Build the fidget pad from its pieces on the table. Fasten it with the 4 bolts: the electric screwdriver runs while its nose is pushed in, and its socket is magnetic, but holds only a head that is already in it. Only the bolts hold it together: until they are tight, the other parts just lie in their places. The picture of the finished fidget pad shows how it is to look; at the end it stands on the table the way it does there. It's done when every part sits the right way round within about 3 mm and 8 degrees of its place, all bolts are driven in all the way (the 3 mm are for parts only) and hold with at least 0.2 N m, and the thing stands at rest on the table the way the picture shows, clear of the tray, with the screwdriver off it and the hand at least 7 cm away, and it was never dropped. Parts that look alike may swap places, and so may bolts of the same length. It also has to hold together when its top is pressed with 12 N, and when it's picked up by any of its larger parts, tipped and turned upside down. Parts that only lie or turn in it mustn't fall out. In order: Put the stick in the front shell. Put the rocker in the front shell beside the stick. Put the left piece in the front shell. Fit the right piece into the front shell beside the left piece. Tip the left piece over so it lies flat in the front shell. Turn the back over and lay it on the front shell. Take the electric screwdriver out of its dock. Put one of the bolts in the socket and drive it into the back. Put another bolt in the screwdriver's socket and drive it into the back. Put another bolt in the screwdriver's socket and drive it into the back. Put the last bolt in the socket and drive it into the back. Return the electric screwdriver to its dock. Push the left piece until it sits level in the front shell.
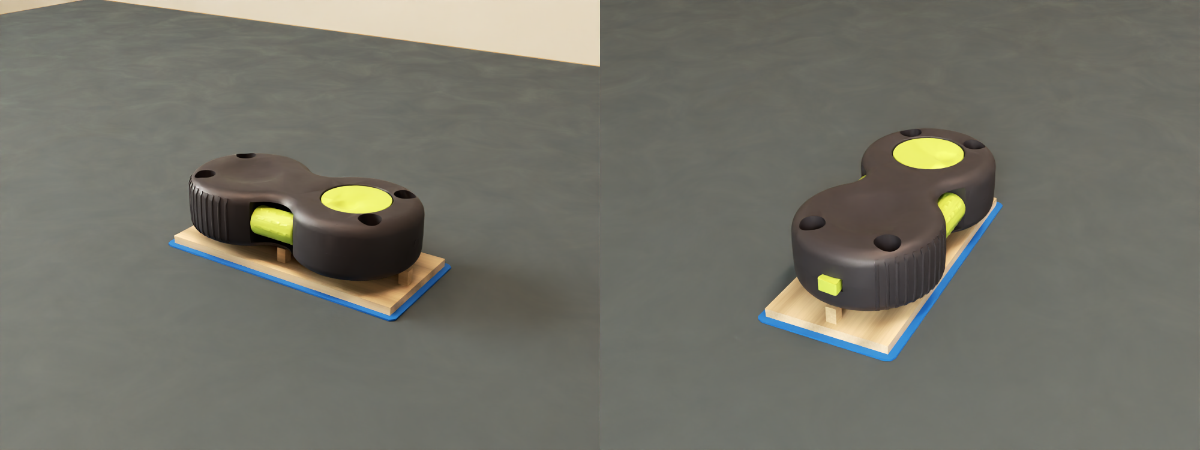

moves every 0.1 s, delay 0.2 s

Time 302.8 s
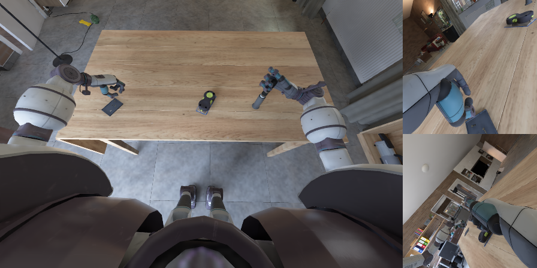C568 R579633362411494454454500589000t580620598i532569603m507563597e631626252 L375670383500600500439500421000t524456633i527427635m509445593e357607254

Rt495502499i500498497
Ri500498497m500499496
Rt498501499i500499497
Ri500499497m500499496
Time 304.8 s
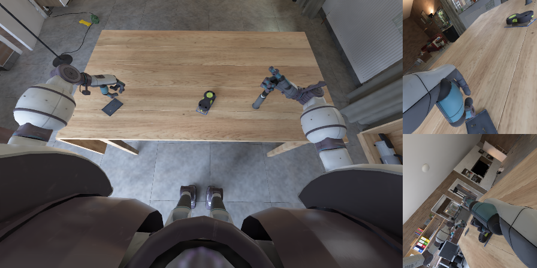C568 R579633362412495454454500589000t584618598i532560593m507557590e631626252 L375670383500600500439500421000t524456633i527427635m509445593e357607254

Rm500500496
Rm500500496
Ri500499496m500500496
hold
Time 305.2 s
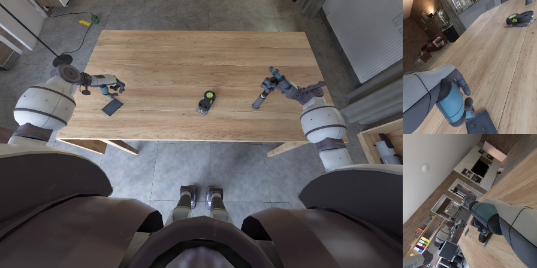C568 R579633362412495454454500589000t584618598i532559592m507556588e631626252 L375670383500600500439500421000t524456633i527427635m509445593e357607254

Rm500500496
hold
Ri500499496m500500496
hold
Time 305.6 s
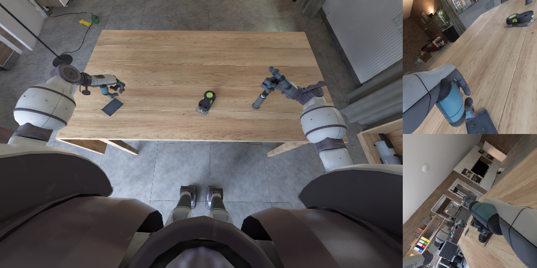C568 R579633362412495454454500589000t584617598i532558591m507556588e631626252 L375670383500600500439500421000t524456633i527427635m509445593e357607254

hold
Rm500500496
hold
hold
